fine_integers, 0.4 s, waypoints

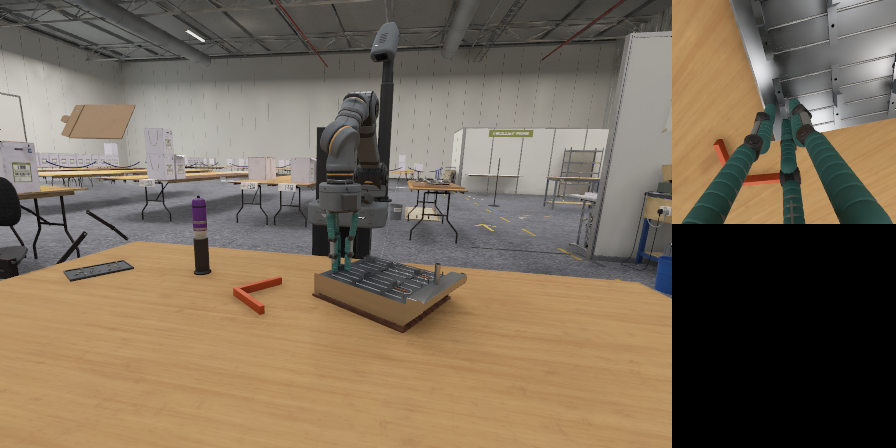R 548 105 838, 0 3 -100, 1 100 3, 22. Base. Camera 1295 235 1086, -96 -18 -19, -19 98 2
54840,10521,83769,-204,-31387,-399,2208,0,0,0

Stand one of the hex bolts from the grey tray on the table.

54829,10528,84579,-204,-31397,-398,6202,0,-1,0
